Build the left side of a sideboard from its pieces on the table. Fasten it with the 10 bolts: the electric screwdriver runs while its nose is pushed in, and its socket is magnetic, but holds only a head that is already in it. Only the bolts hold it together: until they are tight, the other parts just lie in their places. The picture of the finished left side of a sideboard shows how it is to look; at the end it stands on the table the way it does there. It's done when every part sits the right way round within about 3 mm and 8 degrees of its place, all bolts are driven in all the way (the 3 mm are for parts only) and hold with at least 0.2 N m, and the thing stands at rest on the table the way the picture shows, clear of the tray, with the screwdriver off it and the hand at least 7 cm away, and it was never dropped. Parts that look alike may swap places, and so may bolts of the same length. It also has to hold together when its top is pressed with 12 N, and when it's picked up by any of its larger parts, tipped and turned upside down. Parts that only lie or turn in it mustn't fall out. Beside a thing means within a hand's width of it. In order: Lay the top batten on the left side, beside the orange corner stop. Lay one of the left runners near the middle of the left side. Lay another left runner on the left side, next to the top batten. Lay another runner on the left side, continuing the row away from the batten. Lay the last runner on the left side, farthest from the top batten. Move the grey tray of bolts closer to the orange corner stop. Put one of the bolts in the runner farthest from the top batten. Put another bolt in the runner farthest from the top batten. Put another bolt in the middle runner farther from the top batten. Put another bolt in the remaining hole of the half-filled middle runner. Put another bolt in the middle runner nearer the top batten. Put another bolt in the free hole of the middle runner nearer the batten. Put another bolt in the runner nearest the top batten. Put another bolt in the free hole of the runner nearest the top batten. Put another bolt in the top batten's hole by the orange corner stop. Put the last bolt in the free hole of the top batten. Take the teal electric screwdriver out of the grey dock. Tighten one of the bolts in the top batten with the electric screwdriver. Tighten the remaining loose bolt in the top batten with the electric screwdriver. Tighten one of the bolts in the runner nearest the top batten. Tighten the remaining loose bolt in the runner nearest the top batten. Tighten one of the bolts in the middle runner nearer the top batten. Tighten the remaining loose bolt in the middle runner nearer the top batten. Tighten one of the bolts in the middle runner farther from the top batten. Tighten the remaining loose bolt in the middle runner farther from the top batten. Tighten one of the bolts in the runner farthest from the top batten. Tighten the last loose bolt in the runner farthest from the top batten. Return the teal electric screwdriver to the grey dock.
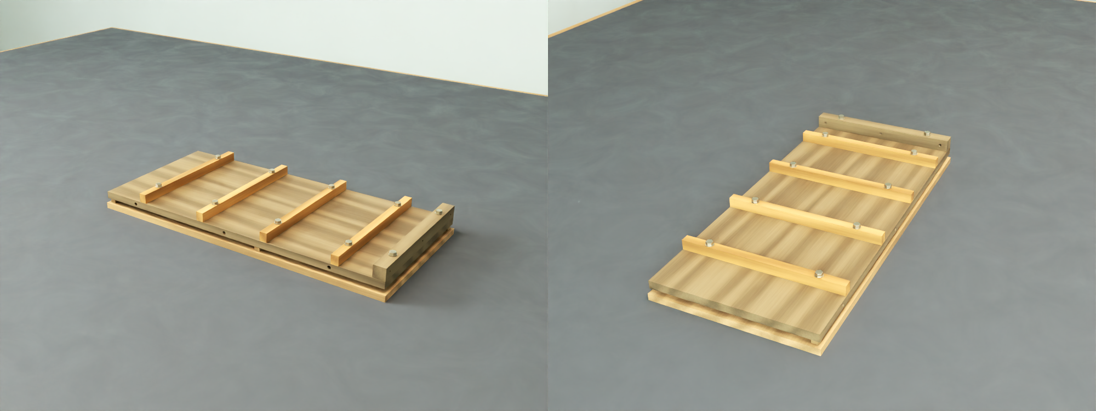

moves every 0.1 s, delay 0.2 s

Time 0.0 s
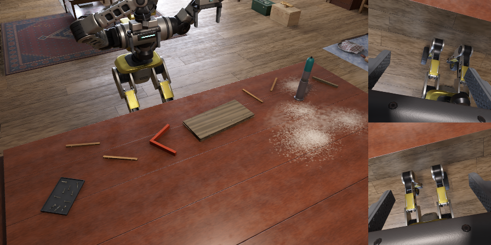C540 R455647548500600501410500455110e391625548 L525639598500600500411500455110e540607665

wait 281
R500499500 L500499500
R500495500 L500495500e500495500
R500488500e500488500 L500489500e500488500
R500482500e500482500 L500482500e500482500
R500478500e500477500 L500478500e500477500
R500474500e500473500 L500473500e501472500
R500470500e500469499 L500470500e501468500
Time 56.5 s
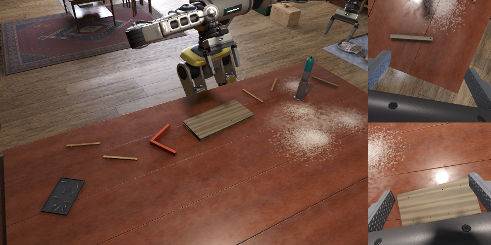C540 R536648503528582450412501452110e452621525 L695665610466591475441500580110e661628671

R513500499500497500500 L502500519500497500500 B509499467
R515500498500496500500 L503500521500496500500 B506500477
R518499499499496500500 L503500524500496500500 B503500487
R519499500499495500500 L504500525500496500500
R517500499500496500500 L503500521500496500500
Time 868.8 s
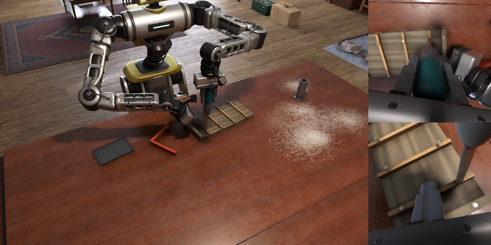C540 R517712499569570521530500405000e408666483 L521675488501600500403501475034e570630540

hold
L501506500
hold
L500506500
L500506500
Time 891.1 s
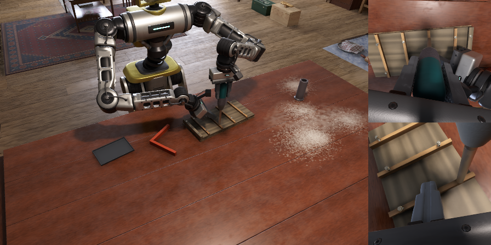C540 R532712509568570522530500405000e423671486 L536675498500600500403500475034e574650551

hold
hold
hold
hold
hold
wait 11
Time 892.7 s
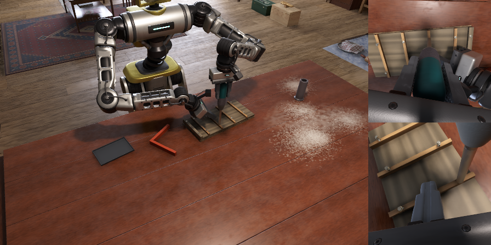C540 R532712509568570522530500405000e423671486 L536675498500600500403500475034e574650551

hold
hold
hold
hold
hold
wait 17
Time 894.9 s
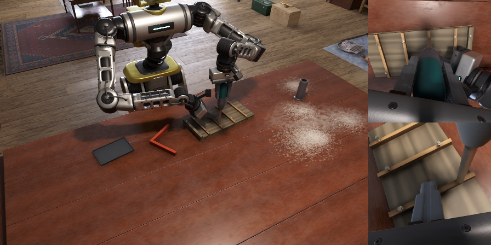C540 R532712509568570522530500405000e423671486 L536675498500600500403500475034e574650551

L500504499
L500502499e503495501
L500498500
L500495500e505490501
L500491500e506485500
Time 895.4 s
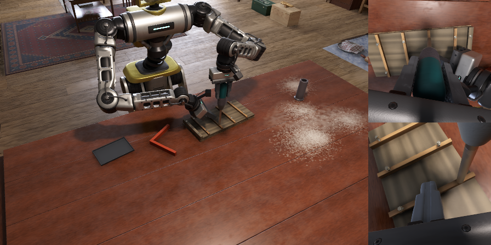C540 R532712509568570522530500405000e423671486 L536675498500600500403500475034e575649551

R498506499 L501486500e506481499
L504485501e507480502
L507488503e509480506
L508491509e511482511
L506494516e512485515
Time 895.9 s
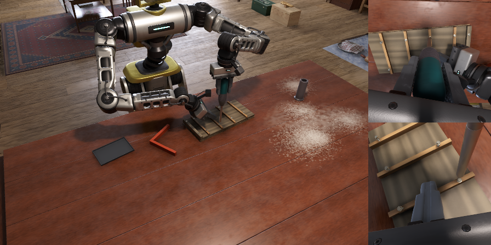C540 R532712509568570522530500405000e423671486 L538669498500600500403500475034e579639552

L501497523e513484519
L493499528e512482519
L483500529e508481513
Re500502500 L475501527e504482505
L474501518
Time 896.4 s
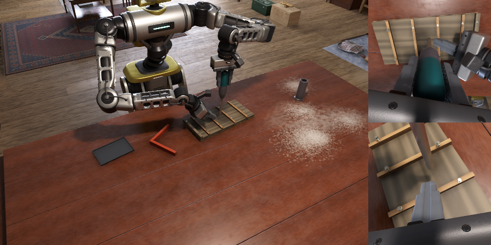C540 R532712509568570522530500405000e423670486 L536668511500600500403500475034e585630561

L477500510
L482499502
L488500498
L494500498
hold
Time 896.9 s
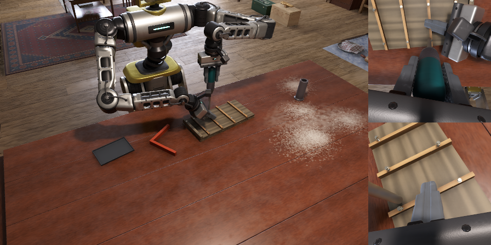C540 R532712509568570522530500405000e423671486 L525668516500600500403500475034e583628557

hold
hold
hold
hold
hold
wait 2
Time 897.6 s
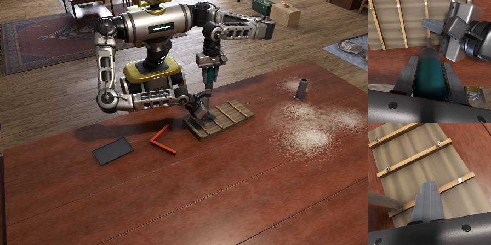C540 R532712509568570522530500405000e423671486 L524668516500600500403500475034e582628556

hold
hold
hold
hold
hold
